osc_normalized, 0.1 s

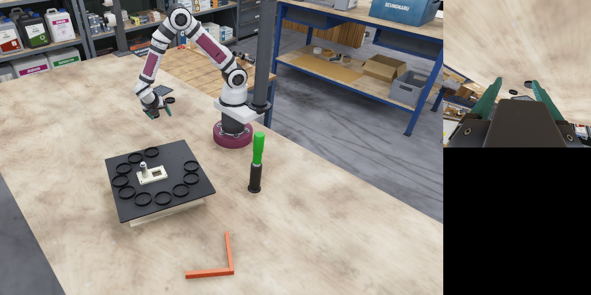R 202 -239 86, -46 -38 -80, 78 -60 -17, 66. Camera 798 796 810, -54 -58 -61, -74 67 1

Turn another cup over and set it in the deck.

[-0.045, -0.131, -0.029, -0.099, 0.038, -0.066, -0.66]
